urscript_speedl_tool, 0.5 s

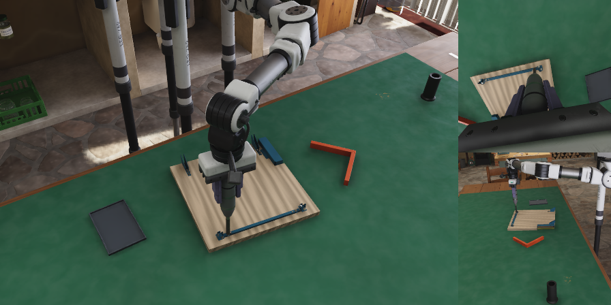R -3 737 679, 0 100 -1, -92 0 -39, 35. Base. Camera 896, 0 67 74, 100 0 0

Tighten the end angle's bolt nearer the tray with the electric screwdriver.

speedl(in_tool([-0.005, -0.003, 0.000, 0.00, 0.00, 0.00]), a=5)
rq_move(255)
set_base([0.000, 0.000, 0.000])
